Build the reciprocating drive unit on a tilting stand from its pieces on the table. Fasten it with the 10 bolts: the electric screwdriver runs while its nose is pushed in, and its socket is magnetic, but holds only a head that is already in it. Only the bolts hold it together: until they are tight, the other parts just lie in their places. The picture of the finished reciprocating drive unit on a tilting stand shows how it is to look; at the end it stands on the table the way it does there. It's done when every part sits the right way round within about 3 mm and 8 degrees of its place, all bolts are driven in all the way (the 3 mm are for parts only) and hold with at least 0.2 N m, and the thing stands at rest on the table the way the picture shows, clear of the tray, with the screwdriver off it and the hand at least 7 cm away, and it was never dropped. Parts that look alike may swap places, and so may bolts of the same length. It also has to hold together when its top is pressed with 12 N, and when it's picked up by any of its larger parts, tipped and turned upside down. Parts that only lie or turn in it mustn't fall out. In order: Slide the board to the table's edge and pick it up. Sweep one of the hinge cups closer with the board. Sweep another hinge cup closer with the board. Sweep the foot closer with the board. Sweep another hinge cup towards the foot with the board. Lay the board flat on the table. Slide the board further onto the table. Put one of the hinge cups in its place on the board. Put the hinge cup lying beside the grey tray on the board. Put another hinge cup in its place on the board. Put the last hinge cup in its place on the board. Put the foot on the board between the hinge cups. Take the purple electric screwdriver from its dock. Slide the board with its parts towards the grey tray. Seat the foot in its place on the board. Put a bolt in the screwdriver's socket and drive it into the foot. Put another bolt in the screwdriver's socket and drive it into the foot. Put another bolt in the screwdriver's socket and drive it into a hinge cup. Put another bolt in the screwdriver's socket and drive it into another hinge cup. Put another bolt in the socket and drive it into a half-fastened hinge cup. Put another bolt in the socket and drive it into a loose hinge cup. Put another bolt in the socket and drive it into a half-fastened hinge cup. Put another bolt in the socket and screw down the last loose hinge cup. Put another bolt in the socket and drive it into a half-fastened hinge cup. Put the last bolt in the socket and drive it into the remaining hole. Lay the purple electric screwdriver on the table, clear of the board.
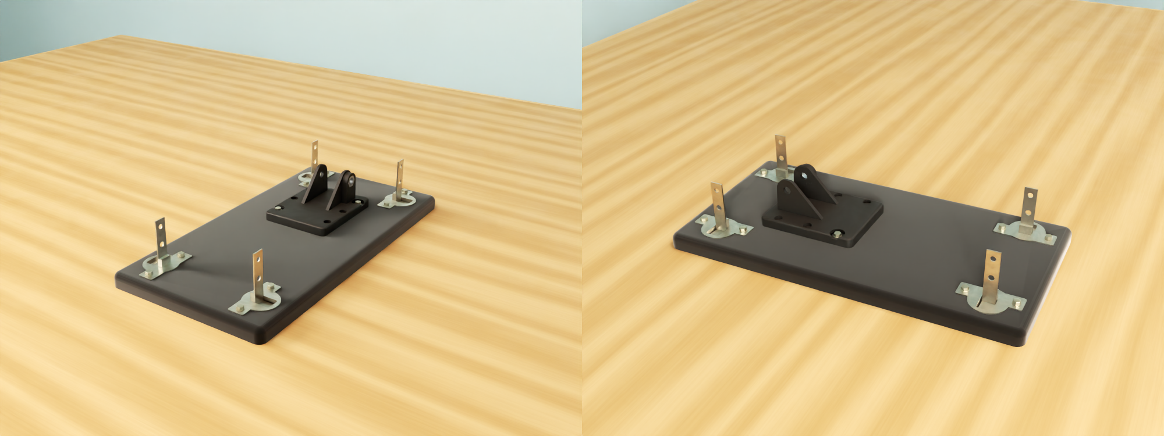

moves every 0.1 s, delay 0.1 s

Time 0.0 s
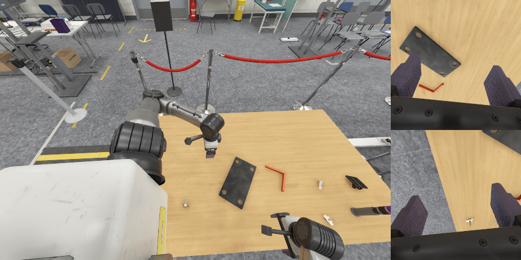C556 R584661239500600500492500600094e547632168 L516647324500600500492500600094e449612368 E586555

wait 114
E497500
E482499
E455498
E422497
E391496
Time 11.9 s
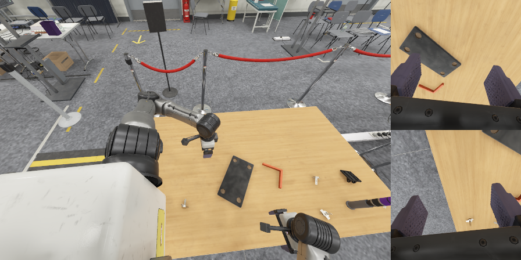C555 R586660246500600500489500599094e552631174 L516646329500600500489500599094e447611371 E580555

E367495
E353494
E351494
E360494
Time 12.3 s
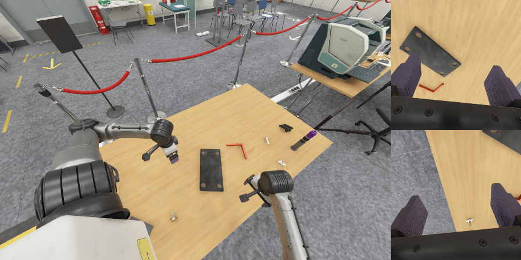C554 R570661276500600500445500584094e572632197 L470647319500600500445500584094e390612325 E547553

E381495
E412497
E448498
hold
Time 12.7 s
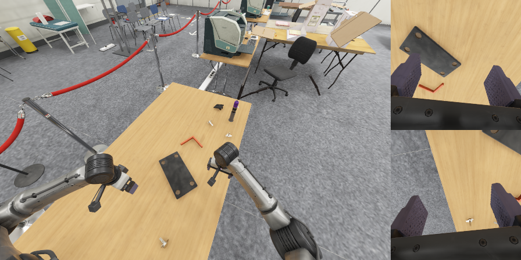C552 R530662311500600500408500539094e576633246 L423648291500600500408500539094e353613252 E521552

hold
hold
hold
hold
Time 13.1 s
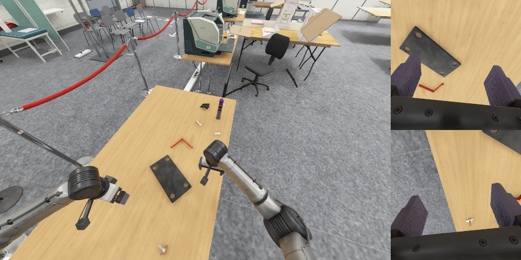C552 R520661308500600500404500527094e574632250 L417647275500600500404500527094e352612227 E516552

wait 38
E499502
E493518
E485542
E478561
E478562
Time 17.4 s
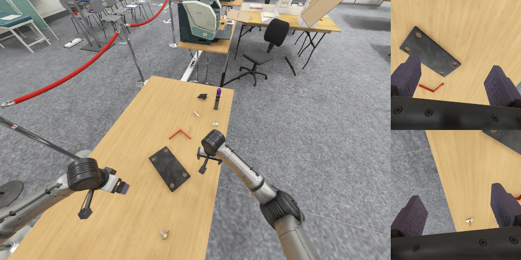C556 R519660312500600500403500525094e574631255 L417646277500600500403500525094e353611227 E514558

E484543
hold
hold
hold
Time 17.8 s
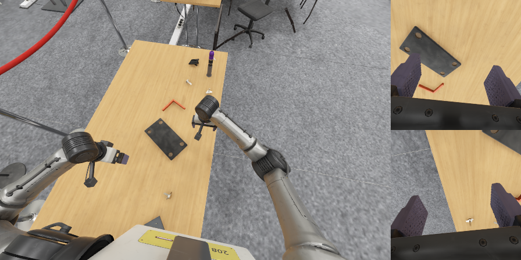C568 R512657318500600500402500518094e570628264 L412643274500600500402500518094e352609220 E510568

hold
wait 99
B500503500
B500512500
B501525500
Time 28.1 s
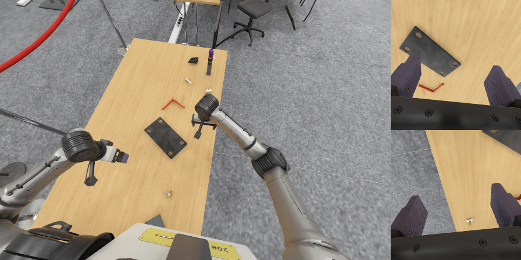C568 R511657318500600500401500517094e570628265 L412643274500600500402500517094e352608220 E510569

B501539500
B500551500
B501558500
B502561500
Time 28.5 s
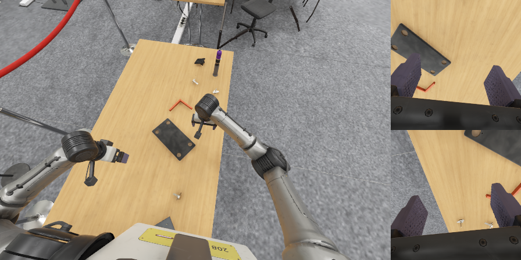C569 R511658319500600500401500516094e574629265 L412644274500600500401500517094e356609219 E510569

B501560500
B501556500
B501548500
B500538500
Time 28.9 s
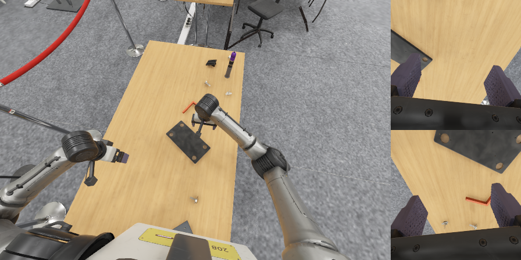C568 R505656323500600500401500517094e565627270 L406642279500600500402500517094e347607225 E510569

B500524500
B501510501
B500501508
B500499521
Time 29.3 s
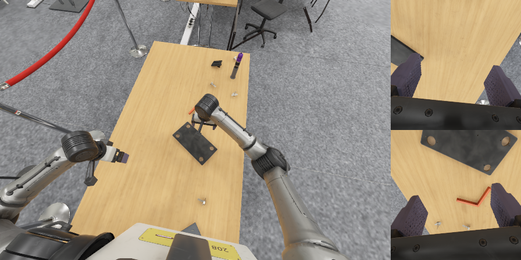C569 R514658316500600500401500517094e574629263 L415644272500600500401500517094e356609217 E510569

B500499537
B500500551
B500501562
B500501568
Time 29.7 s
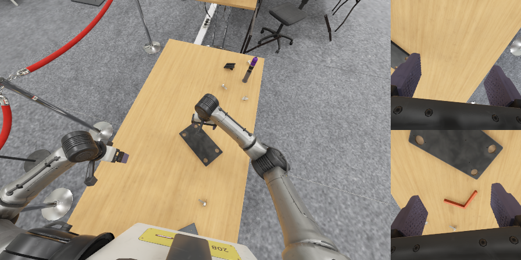C569 R510657318500600500401500514094e573628265 L412643271500600500401500514094e355608218 E510569

B500500570
B500500568
B500500561
B500500551
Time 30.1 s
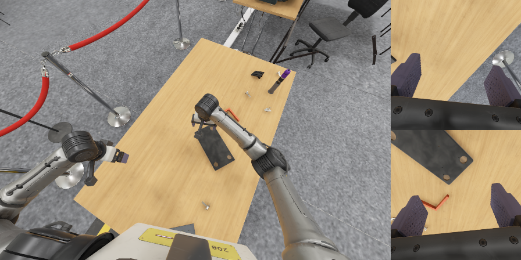C569 R506660316500600500401500513094e567631266 L408646268500600500401500513094e351611211 E510569

B500500538
B500500522
hold
hold
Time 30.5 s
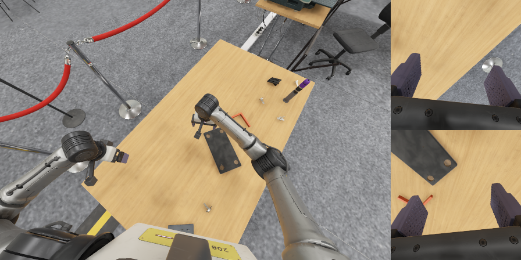C569 R511657316500600500402500517094e570628263 L411643273500600500402500517094e351609218 E510569

hold
hold
hold
hold
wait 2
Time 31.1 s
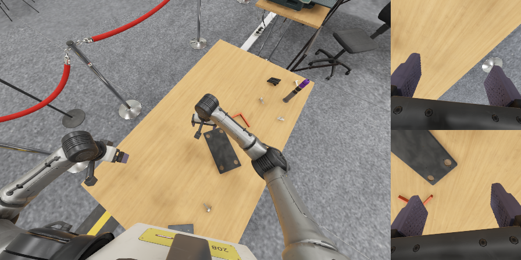C569 R511653318500600500401500517094e570624265 L412639274500600500401500517094e352604220 E510569

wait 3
R500502500 L500502500
R500507500e500507500 L500507500e500507500
R500514500e500515500 L500514500e500515500
R500520500e500521500 L500520499e500521500
R500523500e500524501 L500524500e500524500
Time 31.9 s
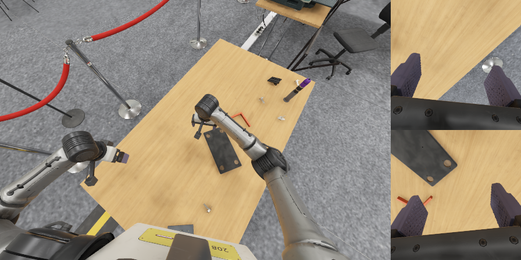C569 R511660316500600500402500518094e570632263 L411646273500600500402500518094e351612219 E510569

R500528500e500529500 L500528500e500529501
R500531500e500533501 L500531500e499532501
R500534500e501536502 L500533500e498535502
R500534500e502539504 L500535500e497538503
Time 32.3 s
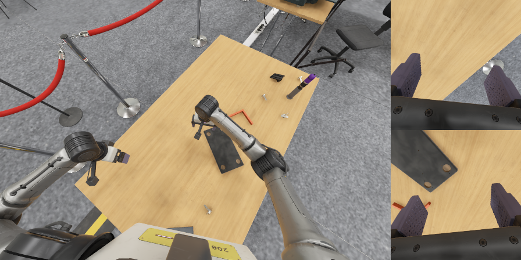C568 R517662323500600500402500517094e576633269 L418648280500600500402500518094e359614224 E510569

R500535500e503542506 L500535499e495540504
R500534500e504544508 L500533499e493540506
R499531500e505544510 L499531499e491539507
R499527500e506543512 L499528500e489537509
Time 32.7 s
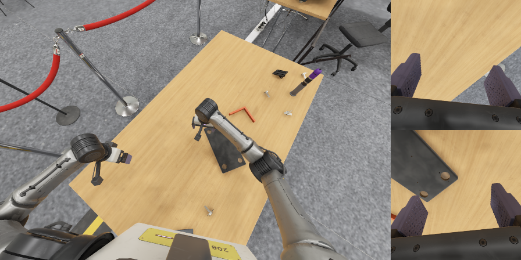C569 R516661316500600500401500517094e573629260 L416647272500600500401500517094e359610215 E510569

R500523500e507540514 L499523499e488534510
R500518500e508536514 L499518499e488530510
R500512501e507530514 L499512499e488524510
Re506522513 L499506500e489516510
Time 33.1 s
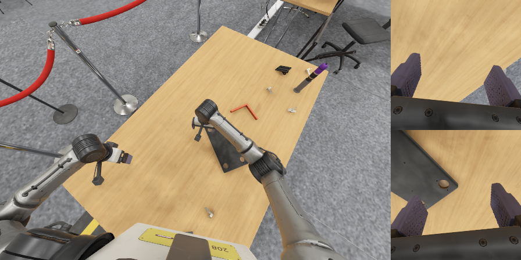C569 R511670320500600500401500517094e569637264 L412656276499600500401500517094e355619220 E510569

Re506514511 Le491510508
hold
hold
R500501500
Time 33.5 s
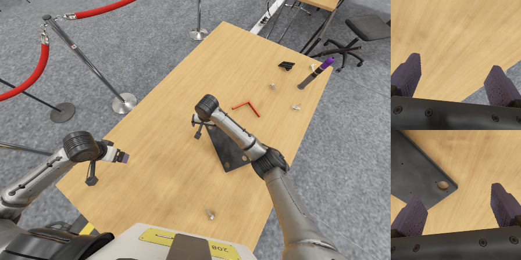C569 R512659317500600500401500516094e571630264 L413645273500600500401500517094e354610218 E510569

hold
E496499
E476498
E445495
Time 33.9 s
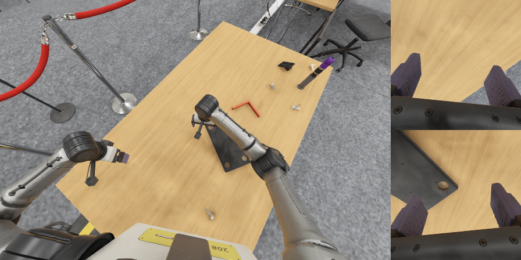C569 R512660317500600500401500516094e571630264 L413645273500600500401500516094e354611217 E510569

E414493
E395492
E397492
E419494
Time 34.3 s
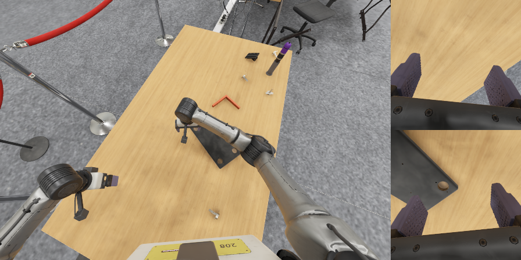C568 R491660319500600500400500494094e561631280 L404646253500600500400500494094e360611186 E493567

hold
hold
hold
hold
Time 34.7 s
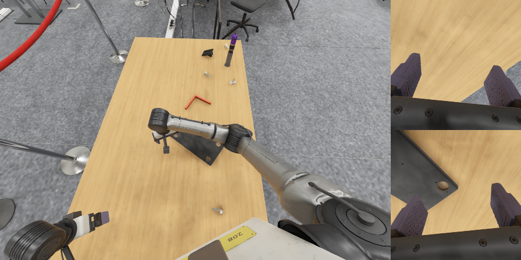C566 R468653311500600500408500462094e547624297 L408639220500600500408500462094e387604142 E477566

hold
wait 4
R500500501500499500500
R500502506500497500500
R499504513500494500500
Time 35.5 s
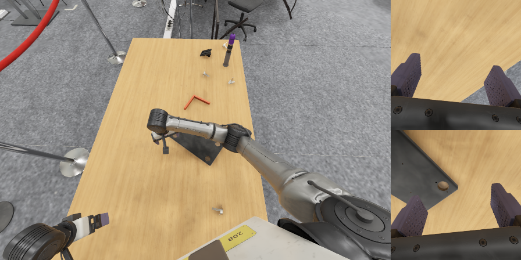C566 R467653311500600500409500459094e546623298 L408639219500600500408500460094e389604141 E476566

R498508523500490500500
R498511532500485500500
R497512539500481500500
R497513543500480500500
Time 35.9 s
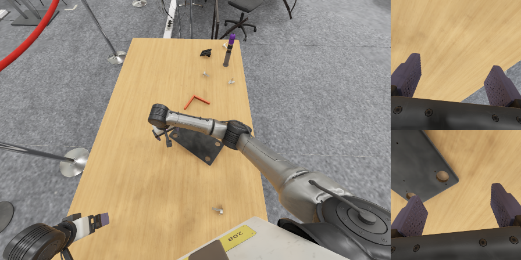C566 R466657322500600500418500443094e544618302 L408639219500600500408500460094e389604141 E476566

R496515541500480500500
R496517535500482500500
R497518526500487501500
R498519518501491501500
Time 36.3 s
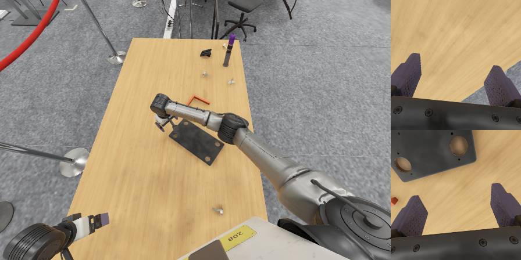C566 R465664339500600499436500423094e538612304 L408639219500600500408500460094e389604141 E476566

R499519510
R499518504
R499513501500500500500
R500508500
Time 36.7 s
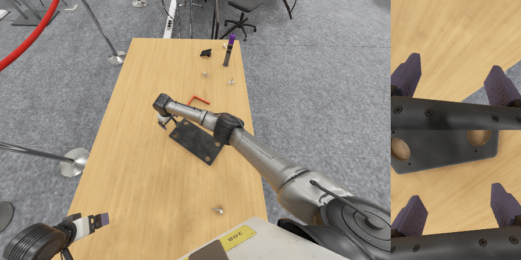C566 R464672343500600500441500419094e534612302 L408639219500600500408500460094e389604141 E476566

hold
R500501500 L501500500
hold
hold
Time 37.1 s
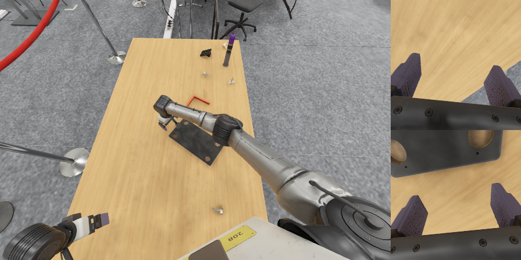C566 R465673343500600500441500419094e534613302 L408639219500600500408500460094e389604141 E476566

hold
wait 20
R500503499
R501507499
R502512499
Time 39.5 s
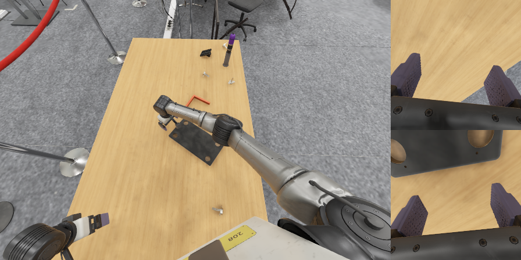C566 R464674343500600500441500419094e534613302 L408639219500600500408500460094e389604141 E476566

R502516499
R502516498
R501514498
R502510499
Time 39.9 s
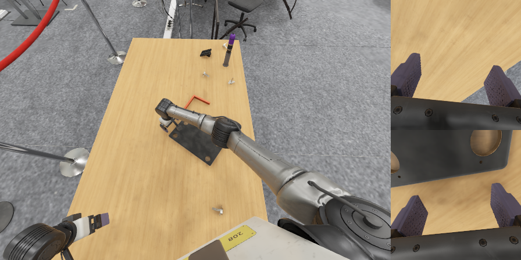C566 R465680342500600500441500419094e532615299 L408639219500600500408500460094e389604141 E476566

R503506498
R506503496
R508502493
R511501489500498500500
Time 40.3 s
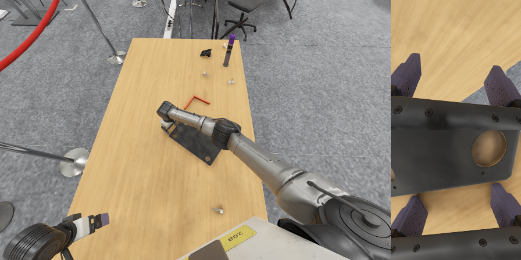C566 R467683341500600500441500419094e534616299 L408639219500600500408500460094e389604141 E476566

R514501486500497500500
R518501484500497500500e528509504
R520501483499497500500
R520501483499497500500
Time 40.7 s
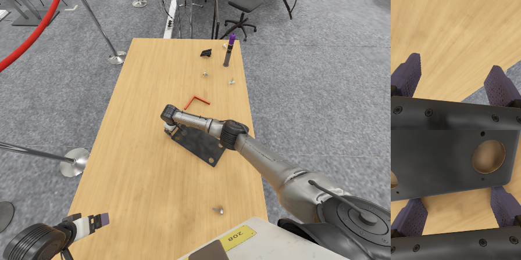C566 R472683336499600501444500417094e544621300 L408639219500600500408500460094e389604141 E476566

R519501482499497499500
R519501482499496499500
R519502482500496499500
R519502483500497500500
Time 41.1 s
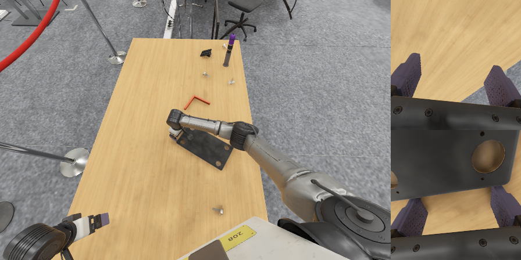C566 R480683328499600500448500414094e558625300 L408639219500600500408500460094e389604141 E476566

R520502482499497500500
R520502483499497499500
R521502483500497499500
R521501484500497500500
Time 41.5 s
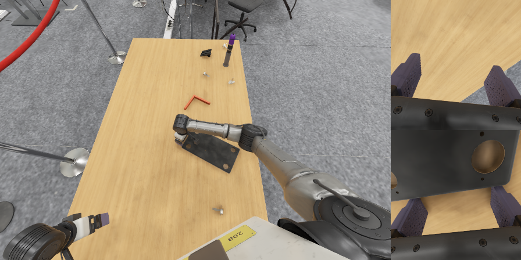C566 R487683321499600500452500412094e565627299 L408639219500600500408500460094e389604141 E476566

R521501485499496500500
R521501485499496499500
R521501485500497499500
R521502486500497500500
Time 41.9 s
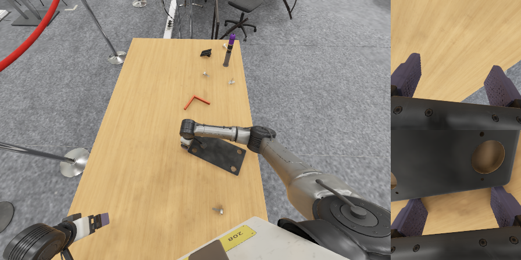C566 R496683314500600500457500410094e577628297 L408639219500600500408500460094e389604141 E476566

R521502486499497500500
R521501486499497499500
R521501486499497499500
R521501486500496500500
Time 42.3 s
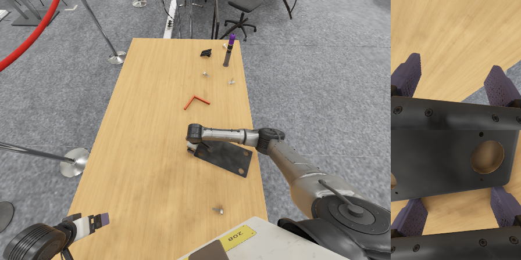C566 R503683309499600500461500408094e584628295 L408639219500600500408500460094e389604141 E476566

R522501486500496500500e522495498
R523501487500496499500
R522500489500497499500
R520500489500497500500
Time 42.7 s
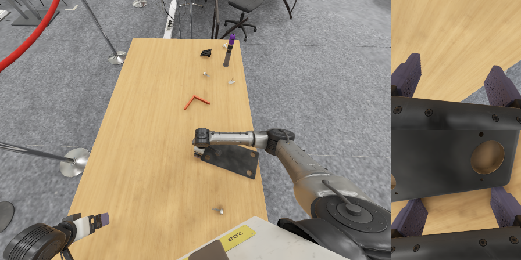C566 R513683303500600500466500406094e595626294 L408639219500600500408500460094e389604141 E476566

R521501488499497500500
R522501488499497499500
R521501488500497499500
R517500491500497499500
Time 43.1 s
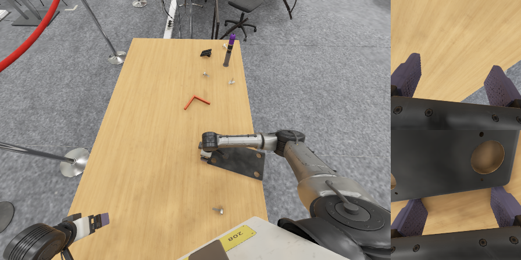C566 R520683298499600500470500405094e601625292 L408639219500600500408500460094e389604141 E476566

R512500495
R506500498
R502500499500500500500
hold
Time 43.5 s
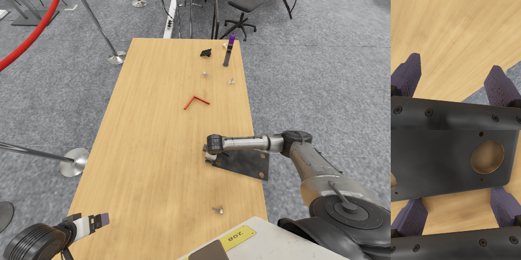C566 R525683296500600500472500404094e606624291 L408639219500600500408500460094e389604141 E476566

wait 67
R500500500
R499499500
R498496501
R497490501
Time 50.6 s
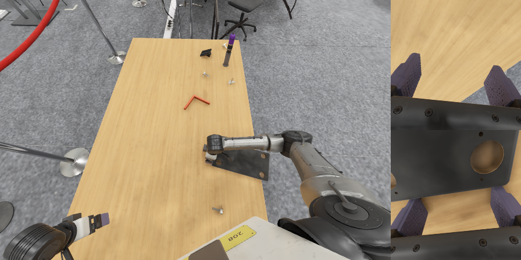C566 R525683296500600500472500404094e605624291 L408639219500600500408500460094e389604141 E476566

R497488501
R498492501e500509492
Re500519480
Re499522475
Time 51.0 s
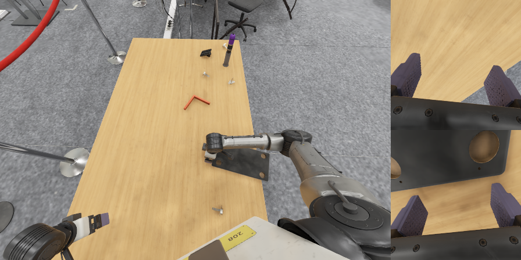C566 R524679296500600500472500404094e605627288 L408639219500600500408500460094e389604141 E476566

Re498521475
Re496521474
Re495521473
Re493520473
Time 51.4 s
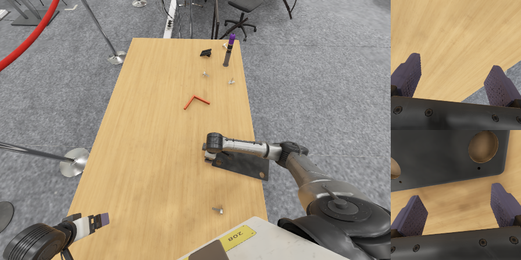C566 R524679296500600500473500404094e604634279 L408639219500600500408500460094e389604141 E476566

R500493500500500500460e493514481
R499479502501500500460
R501470505501498502460
R508469508502495504500
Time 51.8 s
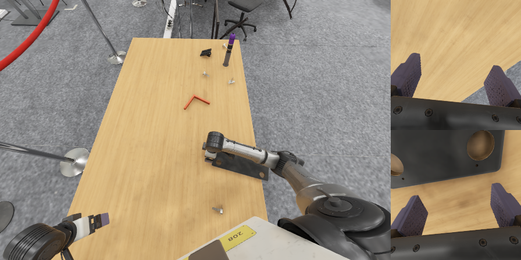C566 R524673297499600500473500404091e602638273 L408639219500600500408500460094e389604141 E476566

R519474511503491508460
R529481515505487512463
R538487518507484515500
R542489518509482517500
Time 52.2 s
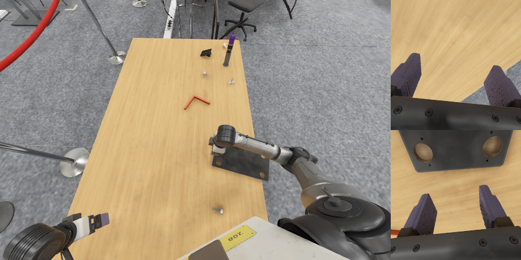C566 R531664301488599504485502401059e614631274 L408639219500600500408500460094e389604141 E476566

R544491516510481518500e566444481
R546492512512480518500
R545494508514482517500
R540495503514484515500
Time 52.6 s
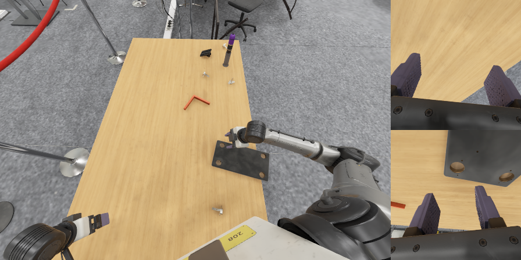C566 R552659308458590512514520403044e647599266 L408639219500600500408500460094e389604141 E476566

R534495500513486514500
R524497499510490511500
R516499500507494507500
R512500498506495506500
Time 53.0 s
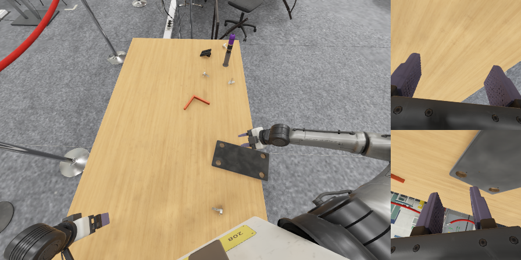C566 R565658308440578517526539412040e652573270 L408640219500600500408500460094e389604141 E476566

R514500497506496505500
R515500498505496504500e490469521
R513501499505496504500e485471527 Le500501500
R511501498506495505500
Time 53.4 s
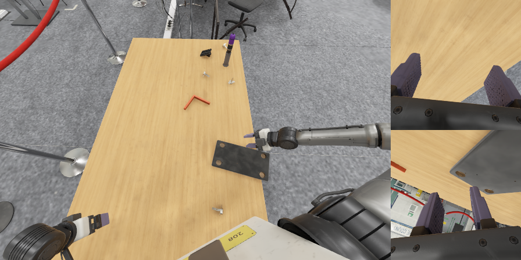C566 R571658307434573520528548417040e651563275 L408639219500600500408500460094e388605141 E476566

R522503493512492509500
R535505487517489513500
R542503482520488515500
R543503479521489515500
